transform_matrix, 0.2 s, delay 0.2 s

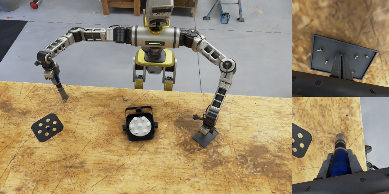R 296 -617 182, 0 0 -100, -100 0 0, 34. L 522 341 15, 2 3 -100, -76 64 0, 2. Base. Camera 1158 27 1245, -59 -5 -81, -8 100 0
right matrix: 0.000 -1.000 0.000 0.296 -1.000 0.000 -0.004 -0.617 0.004 0.000 -1.000 0.182; gripper: 0.034
left matrix: -0.644 -0.765 0.023 0.522 -0.764 0.645 0.026 0.341 -0.035 -0.001 -0.999 0.015; gripper: 0.002
base: 0.000 0.000 0.000

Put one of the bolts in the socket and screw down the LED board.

right matrix: 0.000 -1.000 0.001 0.296 -1.000 0.000 -0.002 -0.617 0.002 -0.001 -1.000 0.192; gripper: 0.024
left matrix: -0.644 -0.765 0.021 0.522 -0.765 0.644 0.027 0.341 -0.035 0.001 -0.999 0.025; gripper: 0.000
